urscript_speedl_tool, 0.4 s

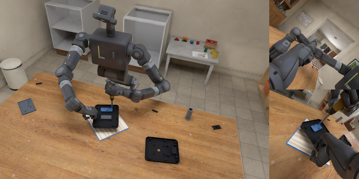R -223 1067 931, 1 100 0, 87 -1 49, 4, tips 17 33 106, 18 61 108, 7 43 74, -10 40 66, -21 39 59. L -126 856 1079, -68 -10 72, 70 20 69, 0, tips 66 -95 80, 21 -39 74, 5 -36 72, -12 -38 74, -29 -45 74. Base. Camera 1126, 5 65 76, 100 -7 0

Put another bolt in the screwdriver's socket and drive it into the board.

speedl(in_tool([0.000, 0.000, 0.000, 0.00, 0.00, 0.00]), a=5) # right
rq_move(236) # right
set_thumb([0.000, 0.000, 0.000]) # right
set_index([0.000, 0.000, 0.000]) # right
set_middle([0.000, 0.000, 0.000]) # right
set_ring([0.000, 0.000, 0.000]) # right
set_little([0.000, 0.000, 0.000]) # right
speedl(in_tool([-0.004, 0.002, 0.000, 0.00, 0.00, -0.01]), a=5) # left
rq_move(255) # left
set_thumb([0.000, 0.000, 0.000]) # left
set_index([0.000, 0.000, 0.000]) # left
set_middle([0.000, 0.000, 0.000]) # left
set_ring([0.000, 0.000, 0.000]) # left
set_little([0.000, 0.000, 0.000]) # left
set_base([0.000, 0.000, 0.000])
